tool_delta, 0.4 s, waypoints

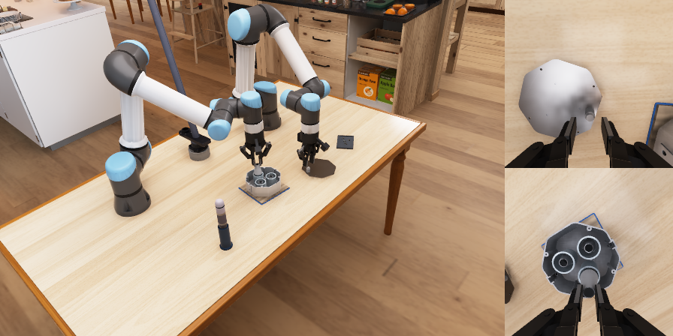R -55 964 1419, 1 100 1, -99 1 -15, 17. L 165 1026 1485, -3 100 -2, -72 -4 -69, 36. Camera 1093, -4 58 82, 100 8 0

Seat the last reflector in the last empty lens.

R501501510500501500495 L500500500
